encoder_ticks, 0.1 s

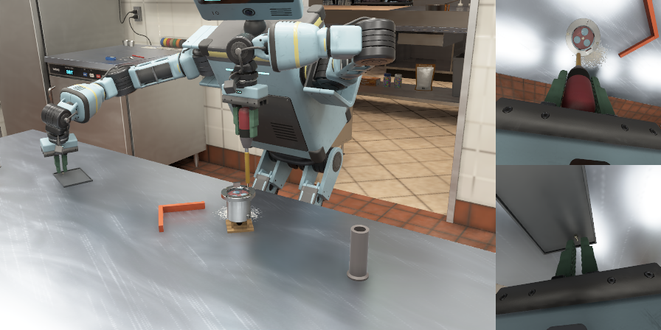R joints 92 61 -74 74 -115 89 -56, 520 -552 23, -11 -28 -95, 93 -36 0, 10. L joints 148 47 -107 116 111 -87 67, 440 207 256, -1 0 -100, 2 -100 0, 36. Torso joints 387. Base. Camera 1440 1010 630, -73 -59 -34, -62 79 -3
3096,2738,1209,2885,741,3066,1414,10,3736,2578,830,3367,3309,1061,2809,36,387,0,0,2048

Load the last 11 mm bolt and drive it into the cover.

3092,2733,1203,2883,730,3066,1420,10,3733,2577,830,3369,3306,1064,2810,26,387,0,0,2048
